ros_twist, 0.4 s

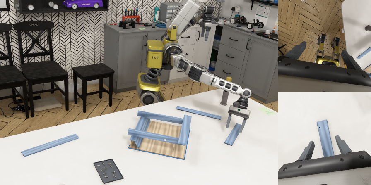R 355 -681 65, -23 -35 -91, -85 53 1, 66. L 315 135 370, 0 0 -100, 1 -100 0, 110. Base. Camera -290 -2144 944, 6 90 -42, 100 -3 7

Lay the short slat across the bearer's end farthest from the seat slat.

right_twist: {linear: {x: -0.001, y: -0.001, z: -0.073}, angular: {x: 0.00, y: 0.00, z: 0.00}}
right_gripper: {position: 0.062}
left_twist: {linear: {x: 0.000, y: 0.000, z: 0.000}, angular: {x: 0.00, y: 0.00, z: 0.00}}
left_gripper: {position: 0.110}
cmd_vel: {linear: {x: 0.000, y: 0.000}, angular: {z: 0.000}}
